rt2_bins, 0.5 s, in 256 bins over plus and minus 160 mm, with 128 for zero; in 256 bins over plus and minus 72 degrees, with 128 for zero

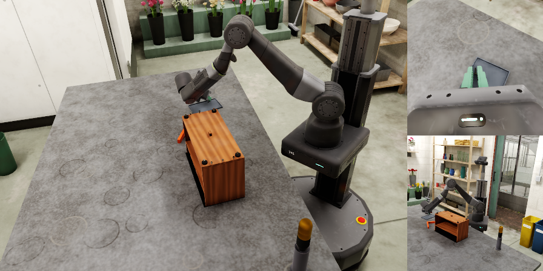R 147 -574 31, -70 -9 -71, -12 99 -1, 10. Base. Camera 1167 478 867, -55 -60 -59, -69 72 -8

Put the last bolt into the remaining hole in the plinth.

0 126 128 117 128 128 128 232 128 128 128
